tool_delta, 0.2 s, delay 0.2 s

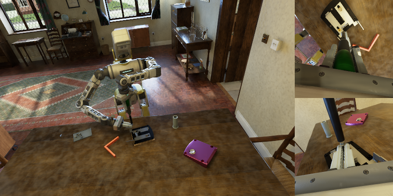R -219 866 910, 97 19 -16, -17 0 -99, 5. L -210 682 907, 1 100 0, -62 1 -79, 35. Base. Camera 987, -6 57 82, 99 11 0

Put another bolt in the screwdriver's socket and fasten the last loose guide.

R504499499500507498495 L500500499500500500466 B500500500
